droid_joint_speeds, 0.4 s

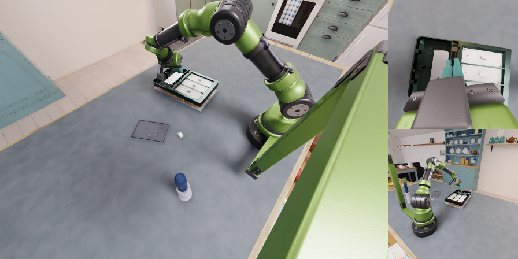R joints -31 47 -24 77 -43 76 65, 516 15 105, 9 -59 -80, -89 -41 20, 6. Camera 27 448 533, 36 -41 -84, -75 -67 0

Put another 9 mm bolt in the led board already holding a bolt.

[0.46, -0.55, 0.39, 0.61, 0.28, -0.37, -1.18, 1.00]
